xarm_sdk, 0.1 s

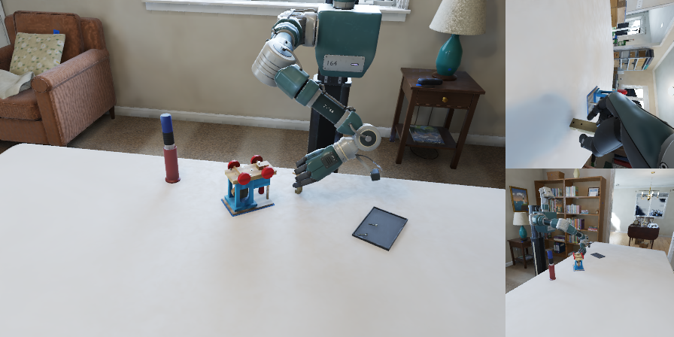R 502 -90 40, -39 -59 -71, 83 -55 0, 16, tips 15 25 124, 15 69 125, 6 43 74, -10 40 66, -21 39 59. Base. Camera 1489 -93 662, -85 -12 -51, -15 99 1
arm.set_servo_cartesian([502.0, -89.6, 40.2, 179.7, 44.7, 56.1])
arm.set_gripper_position(145)
arm.move_thumb(15.0, 24.8, 124.1)
arm.move_index(14.9, 69.3, 125.3)
arm.move_middle(6.2, 43.1, 73.5)
arm.move_ring(-9.8, 40.3, 66.1)
arm.move_little(-21.3, 39.3, 59.3)
base.move(0.0, 0.0, 0.0)

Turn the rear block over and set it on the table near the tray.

arm.set_servo_cartesian([502.0, -89.5, 40.4, 179.7, 44.7, 56.1])
arm.set_gripper_position(90)
arm.move_thumb(14.9, 28.2, 124.1)
arm.move_index(14.9, 64.4, 125.2)
arm.move_middle(6.1, 43.4, 74.1)
arm.move_ring(-9.8, 40.4, 66.1)
arm.move_little(-21.2, 39.3, 59.3)
base.move(0.0, -0.2, 0.0)
